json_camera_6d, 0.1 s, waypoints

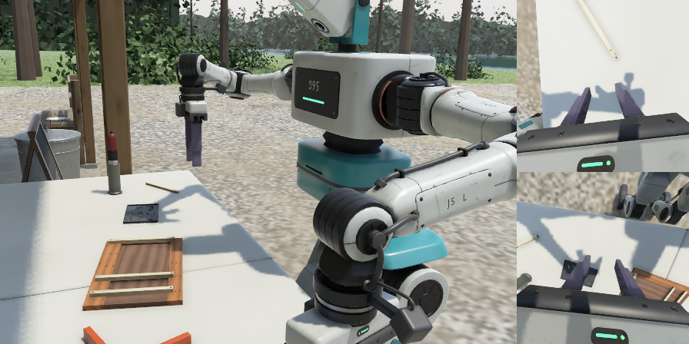R -181 -36 1341, -2 97 26, 37 25 -90, 56. L 86 300 539, -3 96 27, -77 15 -62, 56. Base. Camera 1257, 2 -97 -26
{"right": {"position": [-0.181, -0.036, 1.341], "rotation": [0.931, -0.078, 0.357, 0.365, 0.248, -0.897], "gripper": 0.056}, "left": {"position": [0.086, 0.300, 0.539], "rotation": [0.636, 0.220, -0.739, -0.771, 0.150, -0.619], "gripper": 0.056}, "base": [0.000, 0.000, 0.000]}

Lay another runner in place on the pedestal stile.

{"right": {"position": [-0.181, -0.035, 1.341], "rotation": [0.931, -0.078, 0.357, 0.365, 0.248, -0.897], "gripper": 0.056}, "left": {"position": [0.140, 0.320, 0.470], "rotation": [0.848, 0.155, -0.506, -0.529, 0.215, -0.821], "gripper": 0.056}, "base": [0.000, 0.000, -0.001]}
